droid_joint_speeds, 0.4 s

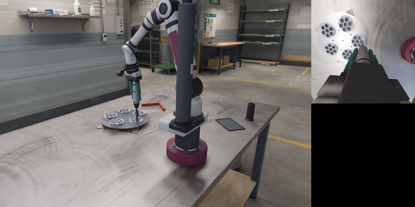R joints 3 14 116 -25 59 83, 334 -45 175, -1 -13 -99, -100 9 0, 32. Camera -425 704 510, 61 -72 -33, -77 -64 -1

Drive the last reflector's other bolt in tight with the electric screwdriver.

[0.00, 0.00, 0.00, 0.00, 0.00, 0.00, 1.00]
